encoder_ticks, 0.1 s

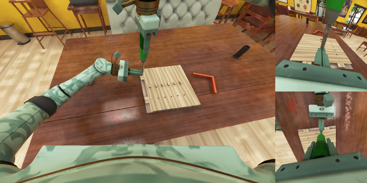R joints 122 13 -98 82 -105 109 -73, 522 -27 260, -2 -1 -100, 97 26 -2, 37. L joints 54 29 -57 87 -74 55 -90, 520 -17 107, 0 -98 -22, -100 0 0, 1. Torso joints 243. Base. Head 0 60. Camera 175 0 500, 50 0 -87, 0 -100 0
3433,2191,935,2978,848,3293,1222,37,2667,2381,1403,3039,1205,2673,1028,1,243,0,0,2048,2049,2730

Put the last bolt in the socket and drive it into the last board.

3431,2192,936,2978,849,3292,1223,20,2666,2381,1404,3040,1207,2673,1027,0,243,0,0,2048,2049,2730
